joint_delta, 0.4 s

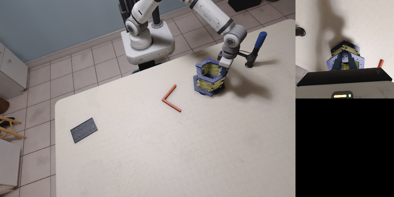R joints -36 36 84 0 61 -8, 547 350 159, 0 -1 -100, 69 -72 0, 20. Torso joints 419. Base. Camera 1062 -42 937, -53 -2 -85, 23 96 -17

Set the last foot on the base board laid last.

R500501506502488495494 B500500500
